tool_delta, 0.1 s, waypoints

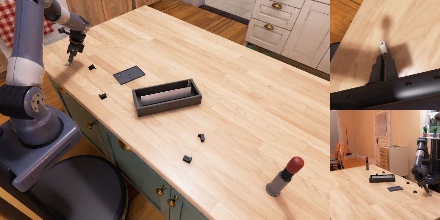R -518 710 1030, -48 88 -1, -3 0 100, 6. Base. Camera 748, 0 74 68, 100 0 0

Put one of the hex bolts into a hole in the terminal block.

R498500503500499500497 B500501500
